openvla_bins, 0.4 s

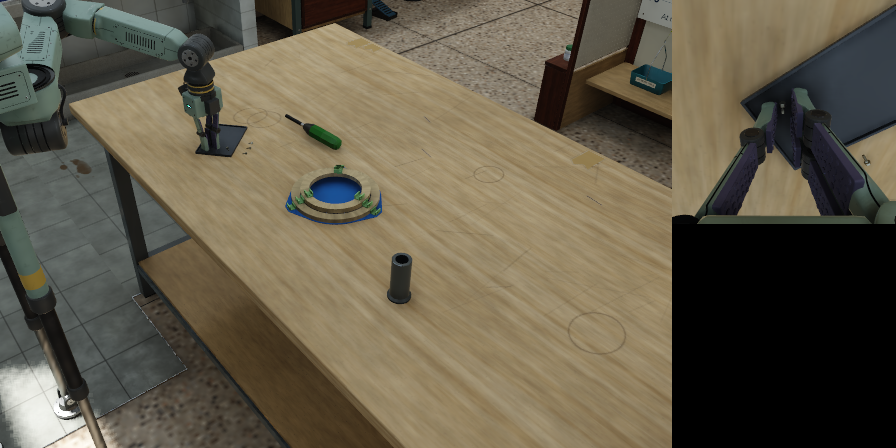R -329 -211 1720, 0 78 62, 68 -46 58, 12. Base. Camera 927, 0 -78 -62

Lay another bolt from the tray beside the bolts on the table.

128 129 129 128 128 128 1 128 128 128
